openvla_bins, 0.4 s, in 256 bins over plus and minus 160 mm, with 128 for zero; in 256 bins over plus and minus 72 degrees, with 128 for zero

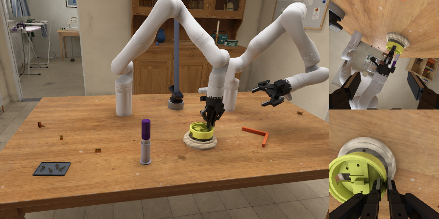R 220 67 1118, -5 92 39, 90 -13 41, 10. L 465 -60 1160, -93 37 3, 28 74 -61, 85. Camera 578, 4 -92 -39

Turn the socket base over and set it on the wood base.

127 134 133 128 128 128 1 128 128 128 128 128 128 255
